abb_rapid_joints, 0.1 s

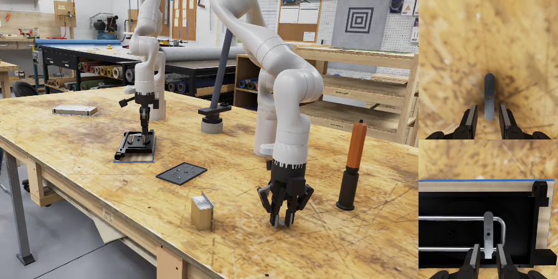R joints 48 33 5 114 -5 33 -82, 344 -46 825, 0 0 -100, -67 -74 0, 21. L joints -10 56 49 91 -48 56 -161, 481 646 791, 0 0 -100, -82 57 0, 28. Camera 1137 976 1203, -72 -62 -31, -67 74 5
T_ROB_R: MoveAbsJ [48.3,33.2,4.8,114.0,-4.6,32.8,-82.4], vmax, fine, tool0;
T_ROB_R: g_MoveTo 20.8;
T_ROB_L: MoveAbsJ [-9.7,56.0,48.7,90.5,-48.3,56.4,-161.0], vmax, fine, tool0;
T_ROB_L: g_MoveTo 28.0;

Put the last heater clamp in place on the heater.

T_ROB_L: g_MoveTo 0.0;
